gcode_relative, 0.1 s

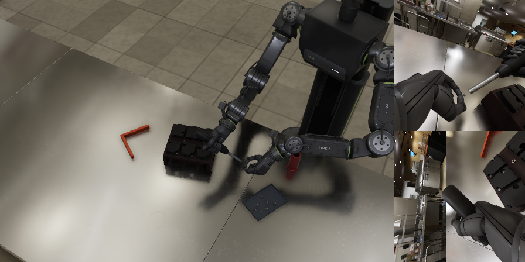R 737 -51 220, 79 59 14, 52 -53 -67, 0, tips 30 54 86, 16 30 59, 5 29 59, -7 25 56, -18 24 54. L 622 22 97, 28 -80 -53, -89 -42 18, 0, tips 15 -34 90, 16 -44 92, 6 -37 57, -8 -35 51, -18 -34 46. Base. Camera 1361 515 1326, -45 -46 -76, -71 71 0

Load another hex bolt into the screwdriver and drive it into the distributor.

T1 M100 (index) 1.1 -1.0 0.0
T2 G91 G1 X0.6 Y-0.7 Z0.1
